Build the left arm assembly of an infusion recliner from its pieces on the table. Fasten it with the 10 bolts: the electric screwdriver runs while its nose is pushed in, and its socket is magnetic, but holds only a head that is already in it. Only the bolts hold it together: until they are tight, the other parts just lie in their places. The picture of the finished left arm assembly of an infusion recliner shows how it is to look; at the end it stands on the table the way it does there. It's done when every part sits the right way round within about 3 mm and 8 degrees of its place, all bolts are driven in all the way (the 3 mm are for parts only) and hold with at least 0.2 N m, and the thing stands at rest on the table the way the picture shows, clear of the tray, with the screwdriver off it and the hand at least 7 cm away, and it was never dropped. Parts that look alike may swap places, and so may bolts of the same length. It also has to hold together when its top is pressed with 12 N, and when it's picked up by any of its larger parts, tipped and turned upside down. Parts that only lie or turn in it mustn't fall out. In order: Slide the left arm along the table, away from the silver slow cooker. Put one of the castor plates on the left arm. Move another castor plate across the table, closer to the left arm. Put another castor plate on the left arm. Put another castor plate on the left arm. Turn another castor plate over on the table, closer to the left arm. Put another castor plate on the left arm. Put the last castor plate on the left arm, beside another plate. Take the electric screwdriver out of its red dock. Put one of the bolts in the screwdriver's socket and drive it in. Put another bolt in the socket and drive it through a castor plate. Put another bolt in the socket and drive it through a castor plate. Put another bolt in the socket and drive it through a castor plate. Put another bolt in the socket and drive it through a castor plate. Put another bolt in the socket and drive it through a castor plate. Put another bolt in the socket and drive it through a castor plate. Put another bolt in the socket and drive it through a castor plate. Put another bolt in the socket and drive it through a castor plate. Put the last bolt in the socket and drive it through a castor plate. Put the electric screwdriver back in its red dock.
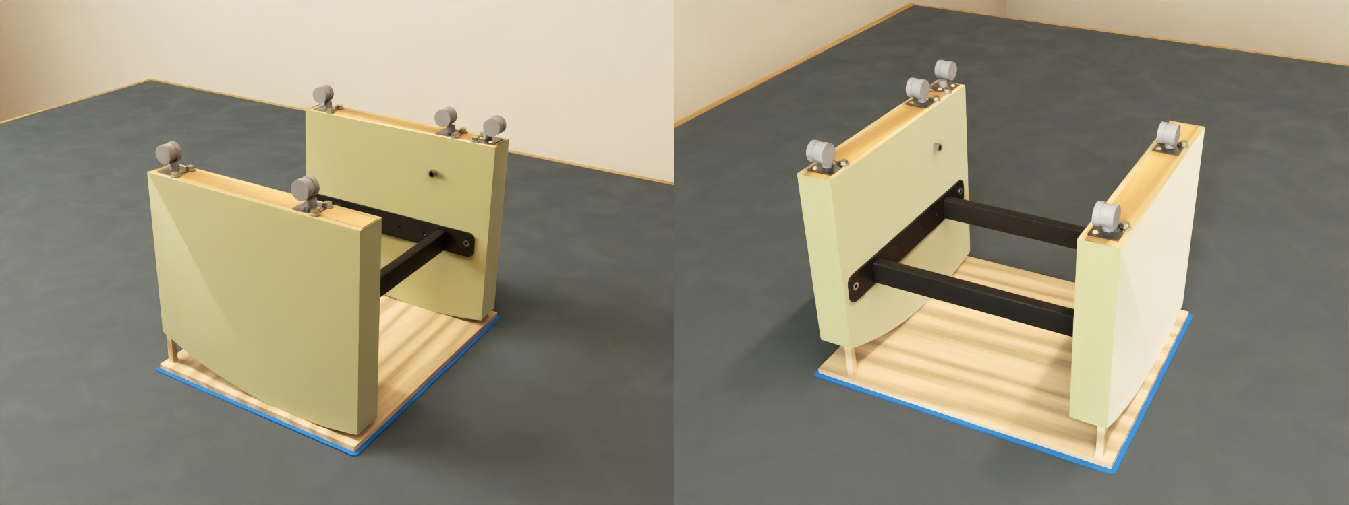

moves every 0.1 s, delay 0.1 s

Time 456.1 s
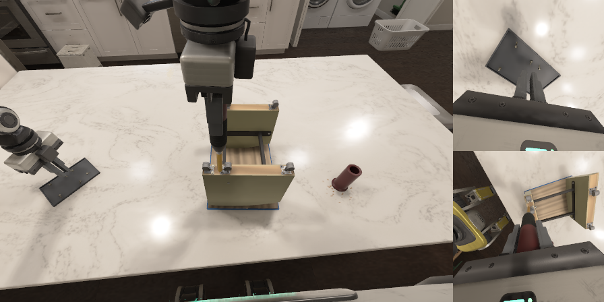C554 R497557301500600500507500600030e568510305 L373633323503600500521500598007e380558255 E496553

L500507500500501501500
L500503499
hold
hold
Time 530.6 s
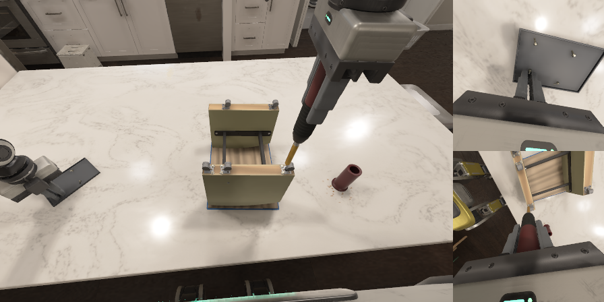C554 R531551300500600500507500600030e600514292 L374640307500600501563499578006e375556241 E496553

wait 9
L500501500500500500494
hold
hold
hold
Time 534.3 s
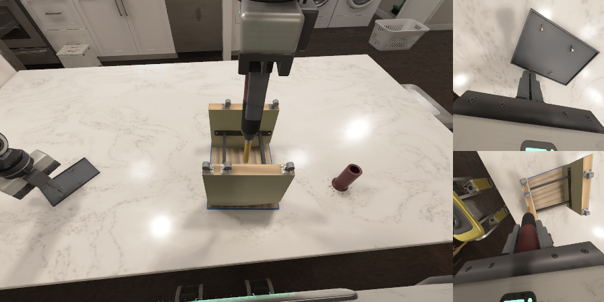C554 R507549301500600500507500600030e580509301 L381634307511599498538498593001e374554240 E496553

R450498500 L526498498492469489500
R452500500 L526498498490469489500
R457509500e459498501 L526497498489470490500
R462520500 L526496498488470490500
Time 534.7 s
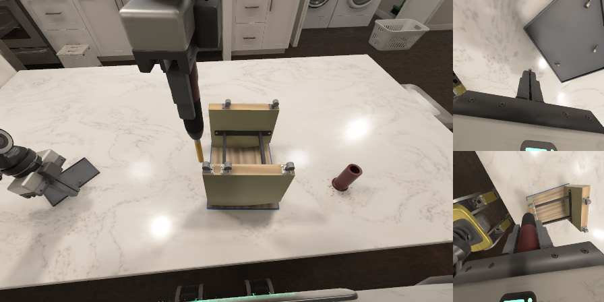C554 R485549301500600500507500600030e558506305 L393633306529595494492509599001e375556241 E496553

R468531500 L527496498486471490500
R473539501 L526496498485471491500
R476542501 L526496498484472491500
R478540500 L527495498482473491500
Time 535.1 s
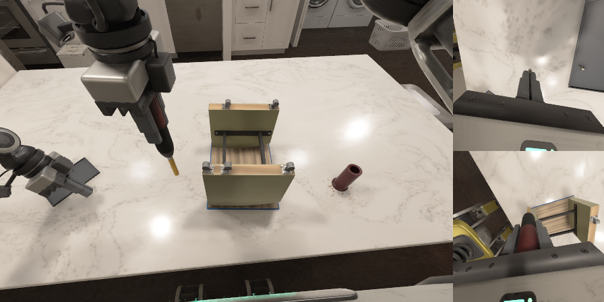C554 R471564301500600500507500600030e544511305 L404631305546588491453533582001e376558242 E496553

R483531500 L526496498481473491500e503503504
R489520501 L525496498480474492500
R494511501 L526496498479475492500
L527496498478476492500
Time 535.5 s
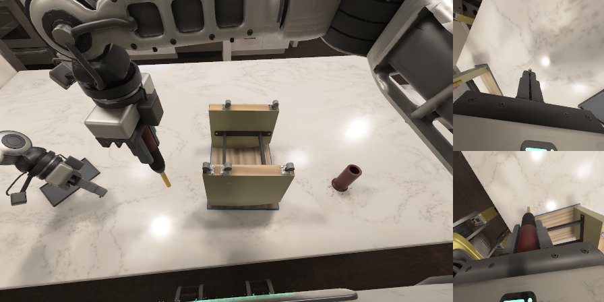C554 R464577301500600500507500600030e536518306 L416629304561578488433560544001e378561244 E496553

R500500500 L525495498477477492500
L525494498475478492500
R500500501 L525495498474479493500
L526495499474480493500
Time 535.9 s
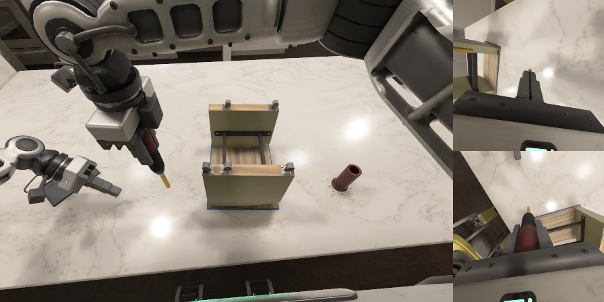C554 R464578301500600500507500600030e536519306 L427627304575565485434575494001e380564245 E496553

R500499500 L525495499473482493500
L524495499472483493500
L525495499471484494500
L525495498470485494500e505506506
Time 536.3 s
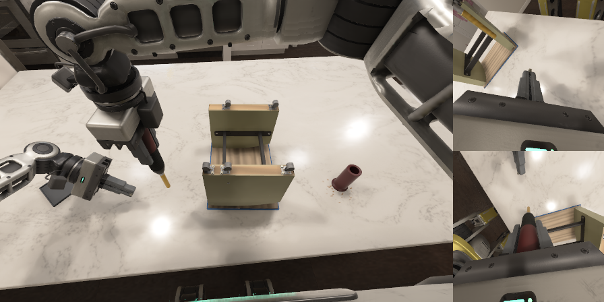C554 R464578301500600500507500600030e536519306 L438625303585549483450568447001e382568247 E496553

L524495498470486494500
L524494499470487494500
L524494499469489494500
L524495499469491494500
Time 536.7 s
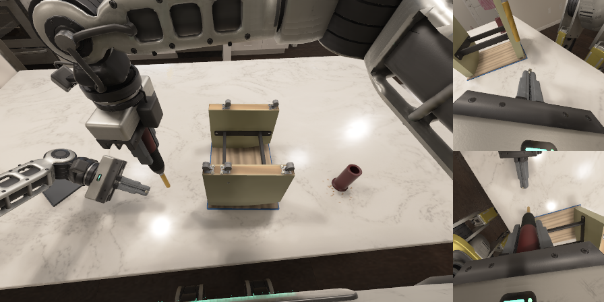C554 R464578301500600500507500600030e536519306 L449622303593532482470538413001e385571249 E496553

L523495498472493495500
L522493498478495496500
L519492498486497497500
L515493497493498499500
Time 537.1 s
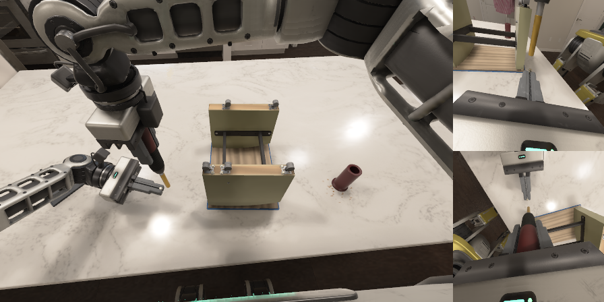C554 R464578301500600500507500600030e536519306 L459619302597518481480504402001e389575251 E496553

L511495498
L507497498
L503498499500500499500
L501499500
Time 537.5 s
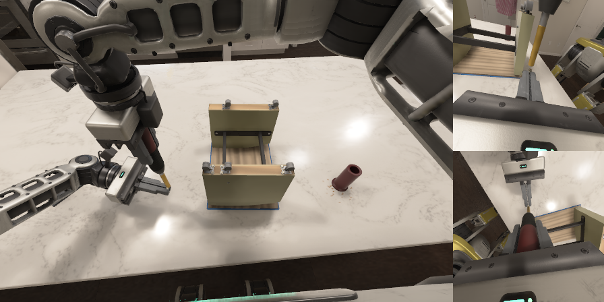C554 R464578301500600500507500600030e536519306 L464617301597517482481500402001e389576250 E496553

L500500500500500500500
L500499500
hold
hold
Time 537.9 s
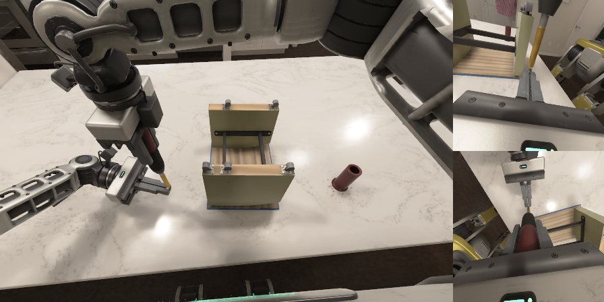C554 R464578301500600500507500600030e536519306 L464617301597517482481500402001e389576250 E496553

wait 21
L501498500
L501497500
L500496501
L500497501
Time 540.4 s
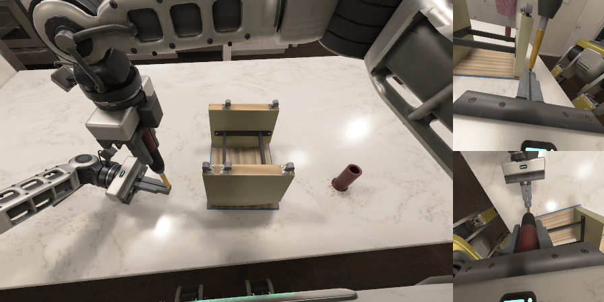C554 R464578301500600500507500600030e536519306 L464616301597517482481500402001e389575250 E496553

L501498500
R500499500500499500500 L502498499
R500500500500491500500
R500500500500484500500
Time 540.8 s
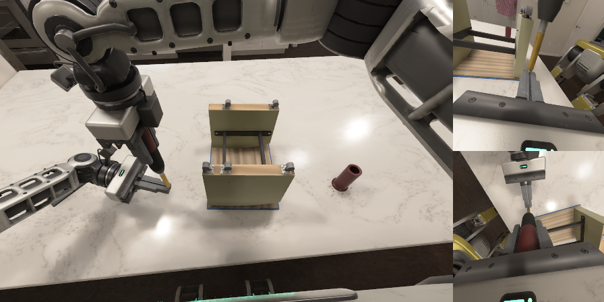C554 R464578301500600500506500600030e536519306 L464616301597517482481500402001e388575250 E496553

R500500500500481500500
R500500500500481500500
R500500500500481500500
R500499500500481500500
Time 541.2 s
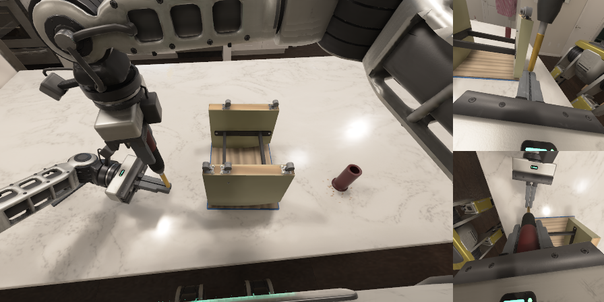C554 R464578301500600500479500598030e536520306 L464615301597517482481500402001e388575250 E496553

R500499500500481500500
R500499500500481500500
R500499500500481500500
R500499500500481500500 L500500500500500501500
